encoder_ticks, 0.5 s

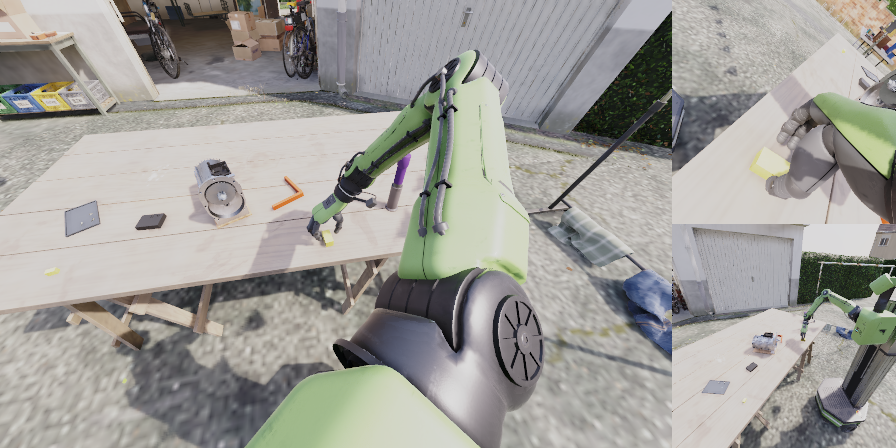R joints -52 117 98 28 66, 414 -363 45, 0 0 -100, 48 88 0, 44, tips 15 17 124, 24 76 125, 6 76 125, -10 40 66. Torso joints 616. Base. Head -48 50. Camera 102 -58 606, 43 -48 -77, -74 -67 0
1454,3374,3166,2363,2799,44,15,17,124,24,76,125,6,76,125,-10,40,66,616,0,0,2048,1502,2616

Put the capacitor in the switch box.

1446,3383,3178,2332,2802,44,15,17,124,24,76,125,6,77,125,-10,40,66,615,0,0,2048,1503,2616
